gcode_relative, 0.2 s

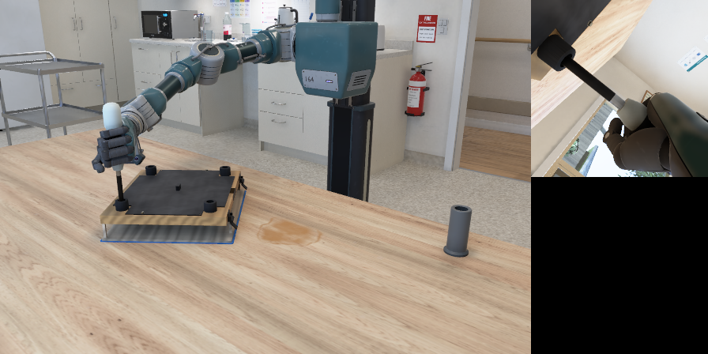R 883 40 182, 99 1 -10, -2 99 -14, 0, tips 35 64 102, 20 38 67, 5 37 67, -10 33 63, -22 32 59. Base. Camera 1328 961 472, -68 -66 -32, -69 72 -1

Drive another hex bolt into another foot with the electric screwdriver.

G91 G1 X0.1 Y0.5 Z-1.6
M100 (little) -1.0 -0.7 -0.6
